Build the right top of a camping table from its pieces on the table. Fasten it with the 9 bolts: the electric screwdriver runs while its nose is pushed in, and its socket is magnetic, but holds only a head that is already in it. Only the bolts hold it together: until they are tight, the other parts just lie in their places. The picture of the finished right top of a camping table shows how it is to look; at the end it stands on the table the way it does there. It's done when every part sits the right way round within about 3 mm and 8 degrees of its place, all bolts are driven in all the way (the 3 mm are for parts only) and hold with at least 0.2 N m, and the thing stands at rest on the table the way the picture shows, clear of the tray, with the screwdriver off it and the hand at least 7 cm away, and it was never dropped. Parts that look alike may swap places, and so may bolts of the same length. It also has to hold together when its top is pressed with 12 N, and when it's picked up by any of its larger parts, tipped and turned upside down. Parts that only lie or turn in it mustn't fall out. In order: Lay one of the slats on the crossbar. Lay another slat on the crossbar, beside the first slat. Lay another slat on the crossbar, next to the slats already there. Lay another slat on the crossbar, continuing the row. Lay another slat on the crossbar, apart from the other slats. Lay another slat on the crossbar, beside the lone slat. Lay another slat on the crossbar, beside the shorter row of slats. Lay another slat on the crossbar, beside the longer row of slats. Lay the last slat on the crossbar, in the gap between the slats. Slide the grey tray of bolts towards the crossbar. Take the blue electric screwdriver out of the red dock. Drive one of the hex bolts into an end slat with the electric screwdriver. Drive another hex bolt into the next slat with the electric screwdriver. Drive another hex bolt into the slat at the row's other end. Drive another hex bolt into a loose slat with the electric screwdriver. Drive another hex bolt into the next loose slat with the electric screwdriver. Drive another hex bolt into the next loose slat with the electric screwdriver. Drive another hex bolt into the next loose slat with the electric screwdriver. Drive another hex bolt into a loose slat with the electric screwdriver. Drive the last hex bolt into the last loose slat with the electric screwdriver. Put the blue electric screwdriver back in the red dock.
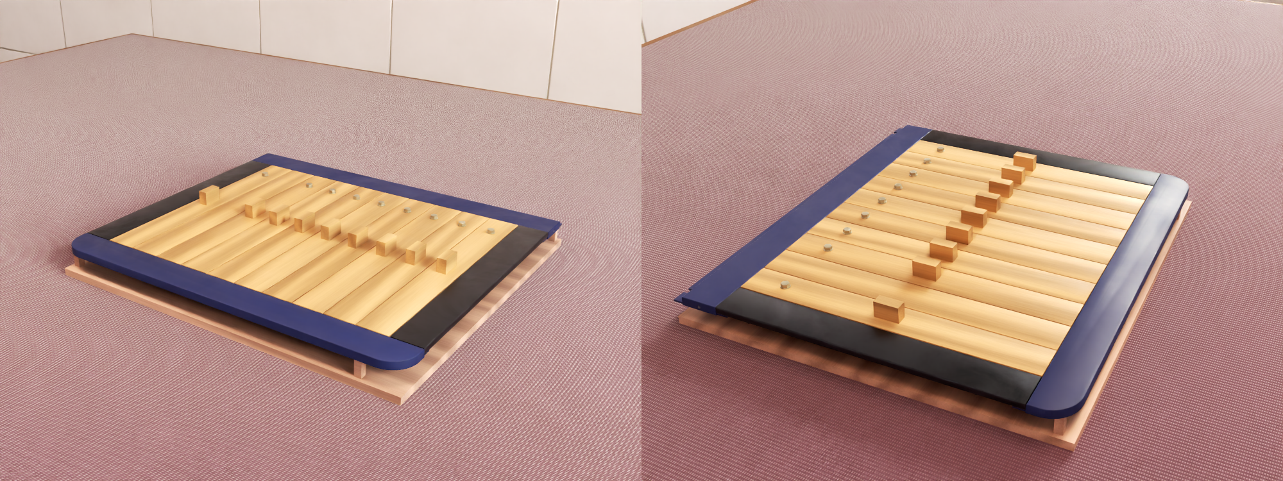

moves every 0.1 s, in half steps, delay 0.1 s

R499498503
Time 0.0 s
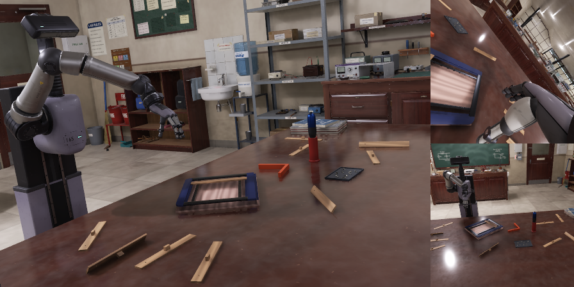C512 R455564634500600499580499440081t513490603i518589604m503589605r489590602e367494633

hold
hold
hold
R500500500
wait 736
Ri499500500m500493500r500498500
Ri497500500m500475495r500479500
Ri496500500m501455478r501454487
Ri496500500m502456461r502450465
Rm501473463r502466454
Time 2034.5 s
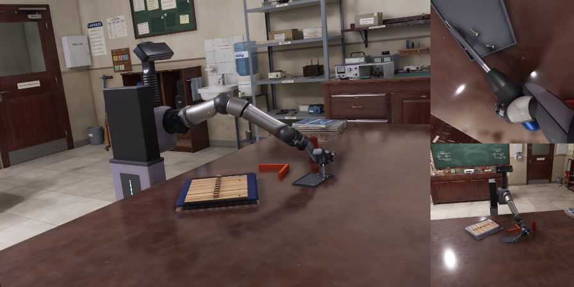C512 R605615693595501469506598521000t513541602i518548603m503535603r490546601e505556731

R481496483
R483496482m500496498
R483498482m500495497
R483498482m500497498
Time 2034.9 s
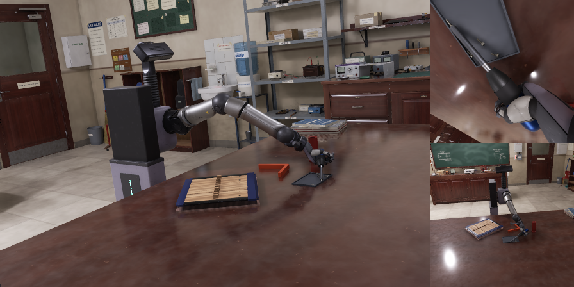C512 R602615690595500469506598521000t513541602i518548603m504536603r490546601e503556730

R481496483503502501500m501500500
R481494483m500497498
R481492483503500501500m500499499
R480492482m500497499
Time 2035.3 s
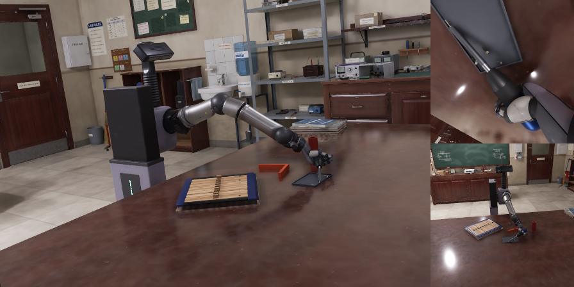C512 R600615686595501469506597522000t513541602i518548603m504536603r490546601e501555728

R482494481502500499500m501500501
R482494481
R482496481
R481496483m500496497
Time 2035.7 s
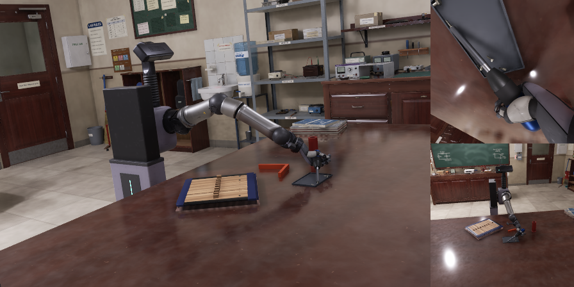C512 R597614683595501469507597523000t513541602i518548603m504536604r490546601e500555727

R482496485501500502500m500495497
R485496490m500496498
R490496494m500499500
Rm500498499
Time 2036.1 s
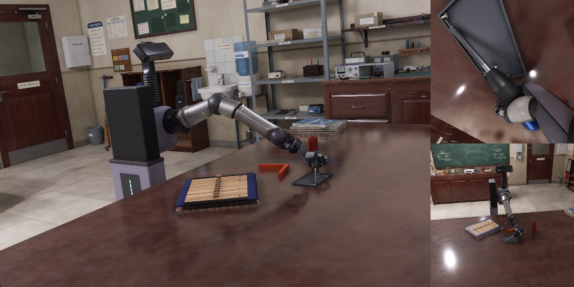C512 R594614680595501469507597524000t513541602i518548603m503535603r490546601e498555726

R497498499500500500500m501500500
hold
Rm501499499
Rm500496498
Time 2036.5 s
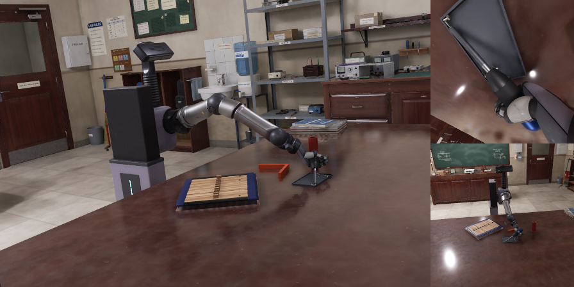C512 R594614679595501469507597524000t513541602i518548603m504536603r490546601e498555726

R498496504m500495497
Rm500496498
Rm500499500
Rm500496498
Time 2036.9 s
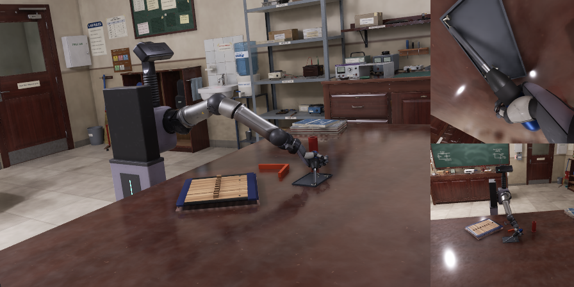C512 R594614680595501469507597524000t514541602i518548603m504535603r490546601e498555726

Rm500497498
Rm500498499
hold
Rm501500500
hold
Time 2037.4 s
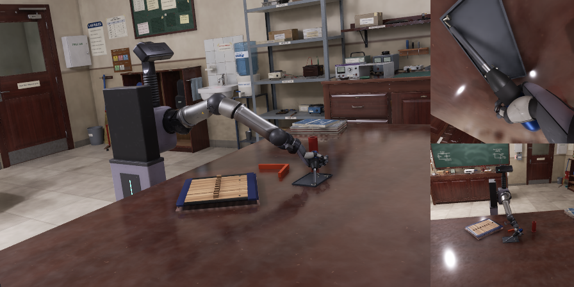C512 R594614680595501469507597524000t513541602i518548603m503535603r490546601e498555726

hold
Rm500496498
Rm500495497
Rm500496498
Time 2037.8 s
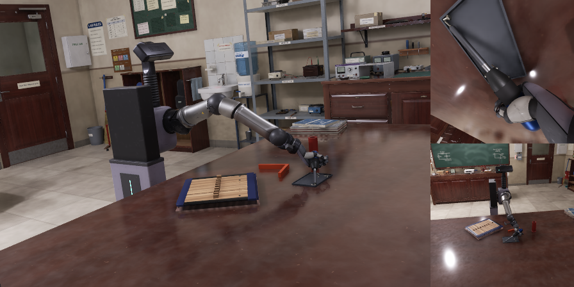C512 R594614680595501469507597524000t513541602i518548603m504536603r490546601e498555726

Rm500499500
Rm500498499
Rm500499500
Rm501500500
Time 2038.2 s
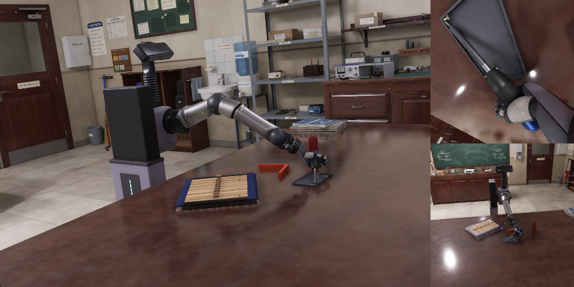C512 R594614680595501469507597524000t513541602i518548603m503535603r490546601e498555726

R503498501500504500500
R508498498500506500500m501499499
R511498496500510500500m500496498
R511498496500512500500m500495497
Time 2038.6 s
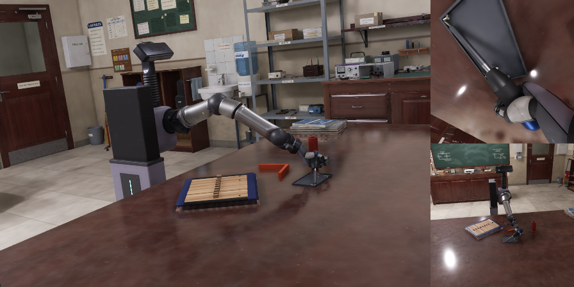C512 R595614679594501467508597524000t513541602i518548603m504536603r490546601e499555726

R509498495500512500500m500496498
R506496494m500499500
R501494495m500496498
R497496495m500495497
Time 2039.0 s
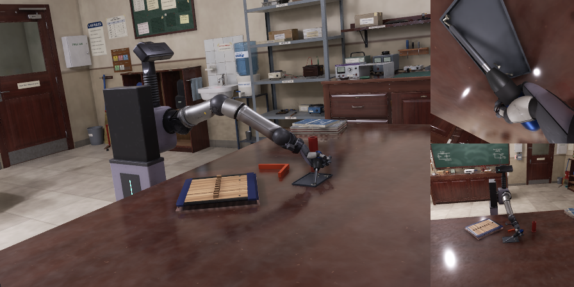C512 R597614678592500462509597523000t513541602i518548603m504536603r490546601e501556727

Rm500498499
R495498496
R499498503m500499500
Rm501500500
hold
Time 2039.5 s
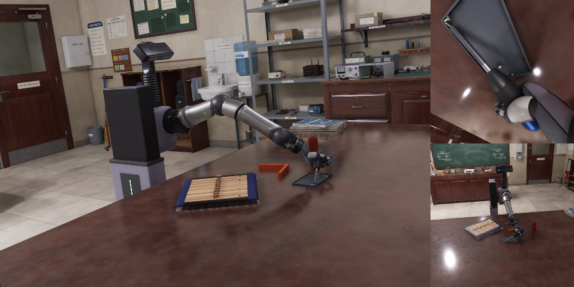C512 R597614678592500461509597523000t513541602i518548603m503535603r490546601e501557728

Rm501499499
R497496502m500496498
Rm500495497
R497494502m500496498
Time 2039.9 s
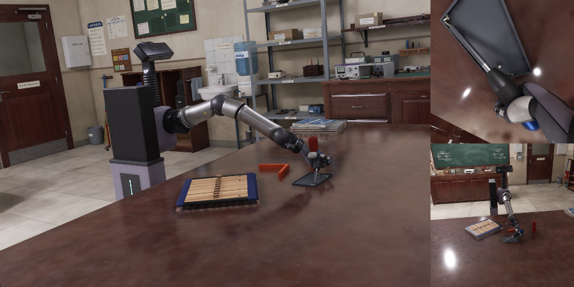C512 R597614678592500461509597523000t513541602i518548603m504536603r490546601e501557728

R498492504m500499500
R498488508m500498499
R501482513m500497498
R502476520m500499499
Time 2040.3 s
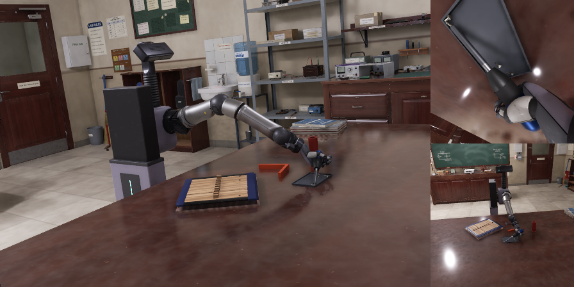C512 R597614678592500461509597523000t513541602i518548603m504535603r490546601e501556728

R504474523m500500501
R503478521499500503500m500501501
hold
R501492509m501499499
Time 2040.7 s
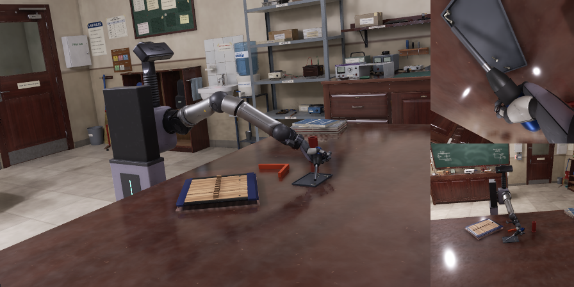C512 R597611681592500461509597523000t513541602i518548603m503536603r490546601e501553729

hold
Rm500498499
Rm500496498
hold
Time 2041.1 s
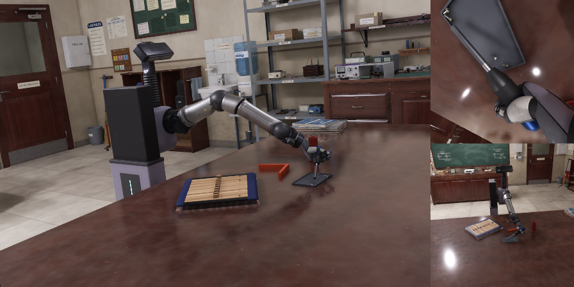C512 R598610681592501461509597523000t513541602i518548603m504536603r490546601e501552730

Rm500499500
Ri500492497m500501501
hold
hold
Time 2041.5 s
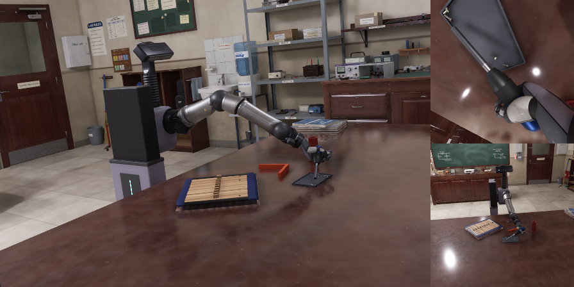C512 R598610682592501461509597523000t513541602i518548603m503536603r490546601e501552730

Ri499493497m501498499
hold
hold
Rm500496498
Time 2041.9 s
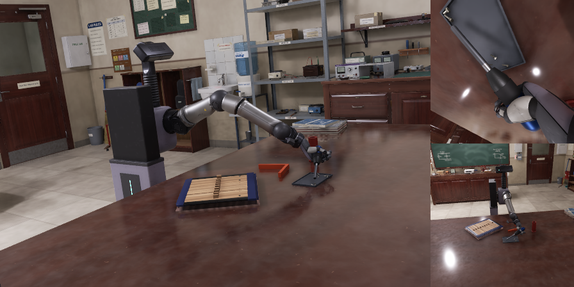C512 R598610682592501461509597523000t514541602i518548603m504536603r490546601e501552730

Rm500495497
Rm500496498
Rm500499500
Rm500497499
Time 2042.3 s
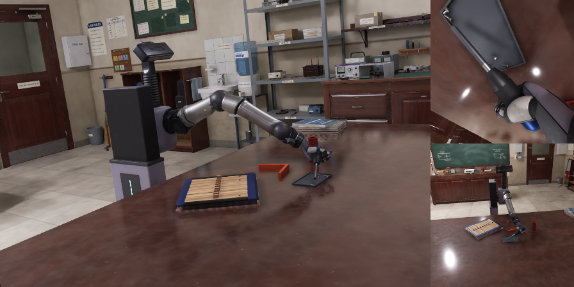C512 R598610682592501461509597523000t514541602i518548603m504535603r490546601e501552730

Rm500496498
Rm500498499
Rm500499499
Rm500498499
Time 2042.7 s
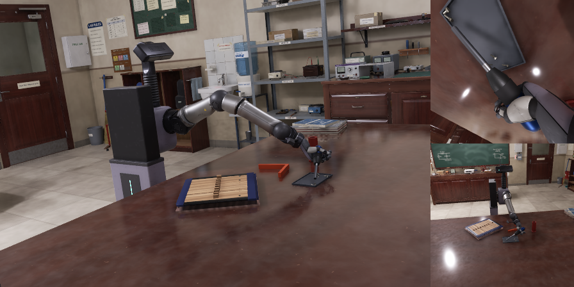C512 R598610682592501461509597523000t513541602i518548603m504535603r490546601e501552730

Rm501500500
hold
hold
Rm500496498
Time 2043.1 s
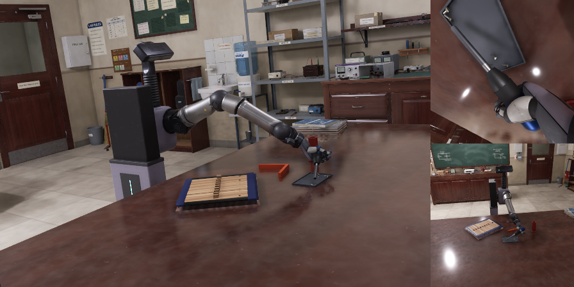C512 R598610682592501461509597523000t513541602i518548603m504536603r490546601e501552730

Rm500495497
hold
Rm500499500
Rm500497499
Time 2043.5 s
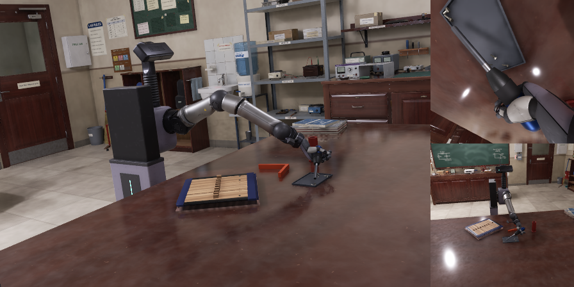C512 R598610682592501461509597523000t514541602i518548603m504535603r490546601e501552730

Rm500497498
Rm500499499
Rm500501500
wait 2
Rm501499500
hold
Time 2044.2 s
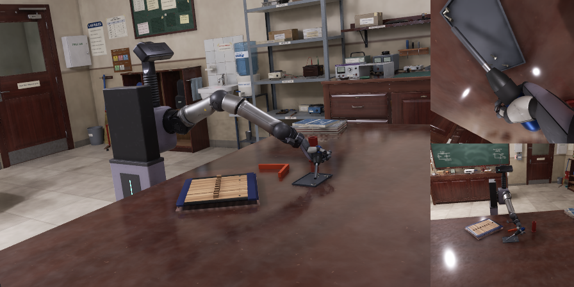C512 R598610682592501461509597523000t513541602i518548603m503536603r490546601e501552730

Rm501497499
Rm500495497
hold
Rm500494496
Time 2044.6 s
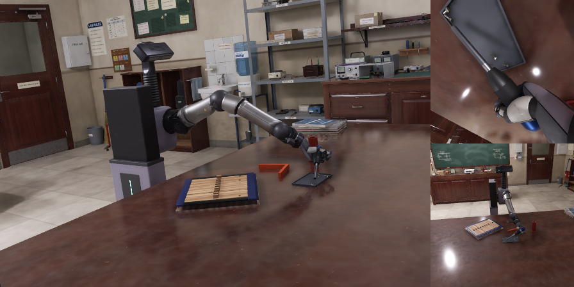C512 R598610682592501461509597523000t514541602i518548603m505536603r490546601e501552730

Rm500494496
Rm500495497
Rm500499500
Rm500501501
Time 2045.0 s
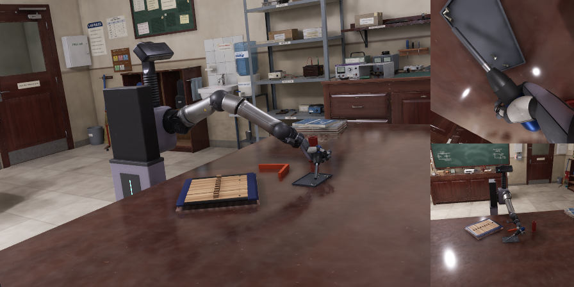C512 R598610682592501461509597523000t513541602i518548603m504535602r490546601e501552730

hold
hold
Rm500499500
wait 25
Rt500508497
hold
hold
hold
hold
hold
hold
hold
hold
Rm501500500
hold
Rm500499500
Rm500496498
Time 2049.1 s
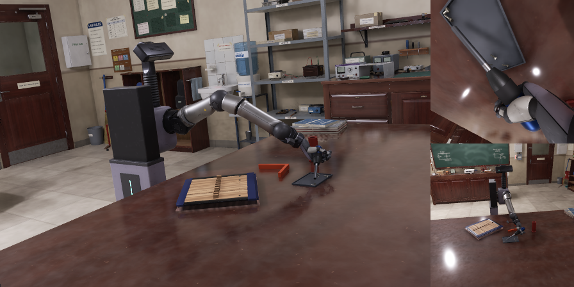C512 R598610682592501461509597523000t514541602i518548603m505535603r490546601e501552730

hold
Rm500499499
Rm500502501
Rm500503502
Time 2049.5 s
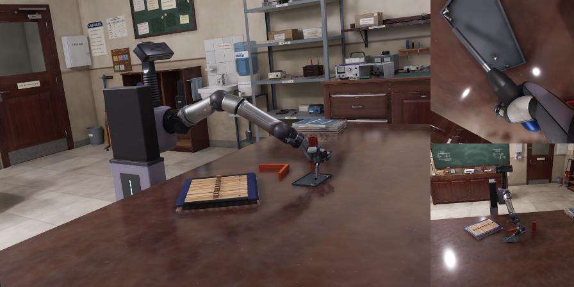C512 R598610682592501461509597523000t513541602i518548603m504534602r490546601e501552730

Rm500500501
Rm500499500
Rm500498499
hold
Rm500499500
Rm500500501
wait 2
Rm501499499
hold
Rm500498499
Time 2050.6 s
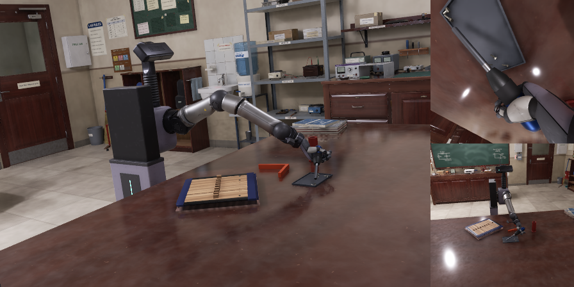C512 R598610682592501461509597523000t513541602i518548603m504536603r490546601e501552730

Rt499508497m500496498
Rm500497498
Rm501500500
Rm500501501
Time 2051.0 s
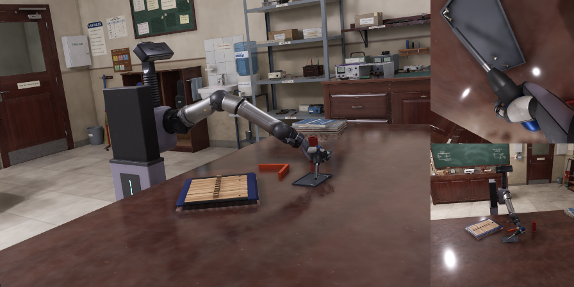C512 R598610682592501461509597523000t513541602i518548603m503535603r490546601e501552730

hold
Rm500497498
Rm501497498
Rm501499499
hold
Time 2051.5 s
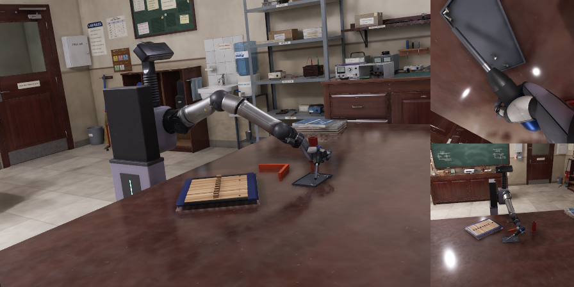C512 R598610682592501461509597523000t513541602i518548603m503535603r490546601e501552730

Rt499509496m500496498
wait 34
Rt498509496
hold
hold
hold
hold
R497496502
R492496498496494505500
R486494492492488509500
R476492486487478517500
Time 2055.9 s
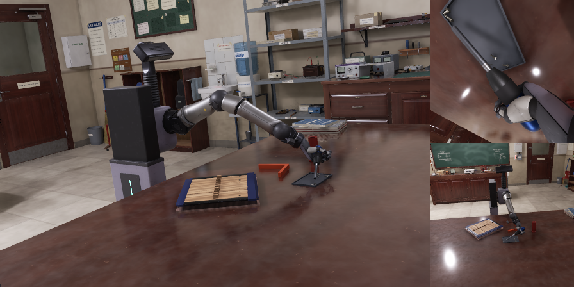C512 R598610681592501462508597523000t514541602i518548603m504535603r490546601e501552730

R469492483483470522500
R462494483481464527500i499494498
R457498486482464529500
R455500489482464533500
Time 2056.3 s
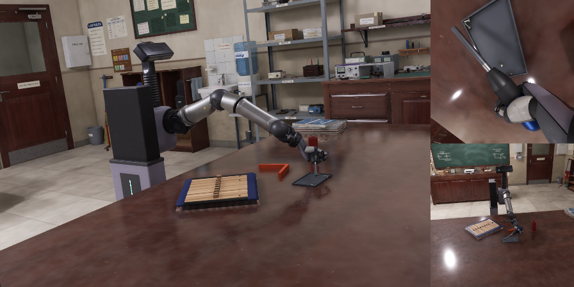C512 R594609679597508475495599515000t514541602i518548603m504535603r490546601e501551730

R452500493483466535500i500493498
R452500498484466537500
R452500500484468537500
R451502503483468538500
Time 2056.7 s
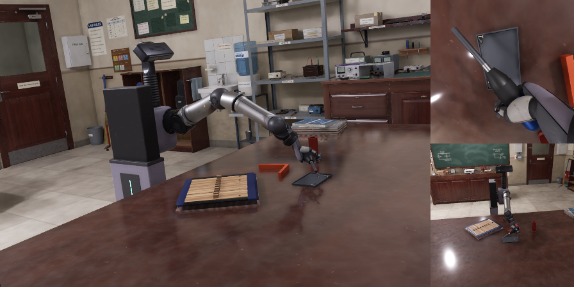C512 R587610677597525493476597503000t514541602i518549603m504535603r490546601e502550731

R451504507484470540500
R450504510484470540500
R453502511484472540500
R453500511485472541500
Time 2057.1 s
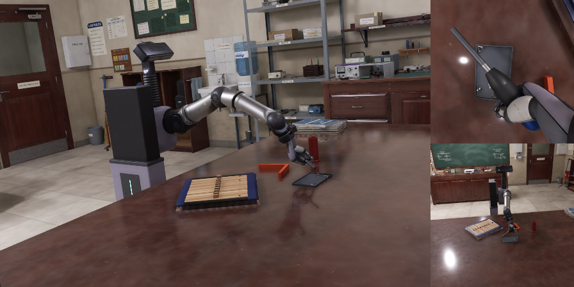C512 R579612678589544506457589489000t514541602i518548603m504535603r490546601e503549733

R453498511485472541500
R454498513485472541500
R454496513483472542500
R456496512483472542500
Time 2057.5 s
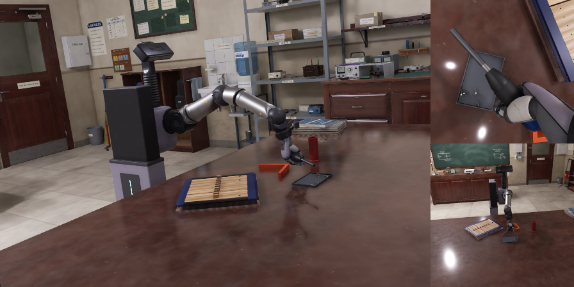C512 R572612680576564515441576473000t514541602i518548603m504535603r490546601e505548736

R458494511483474542500
R460494511483474542500
R460492511483476542500
R462492510483474542500
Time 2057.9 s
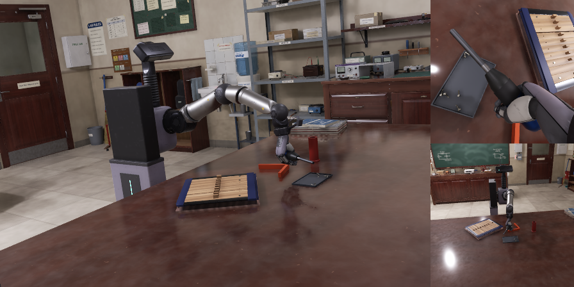C512 R565613682556581518431558457000t514541602i518548603m504535603r490546601e507547740

R463492508483476542500
R465494507483476542500
R466494506483476542500
R468494505483476542500
